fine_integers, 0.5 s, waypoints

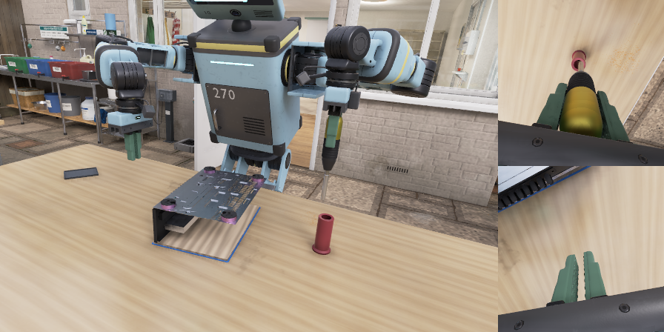R 548 -69 192, 0 0 -100, 100 0 0, 9. L 422 432 294, 0 0 -100, -100 -9 0, 36. Base. Camera 1147 571 480, -84 -41 -35, -45 89 5
54829,-6885,19192,-22192,-22185,-27,937,42184,43157,29424,23167,-21215,58,3623,0,0,0

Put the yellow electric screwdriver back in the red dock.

54816,-6941,19261,-22200,-22186,-43,968,42384,44609,27303,23195,-21238,94,28,-1,0,0
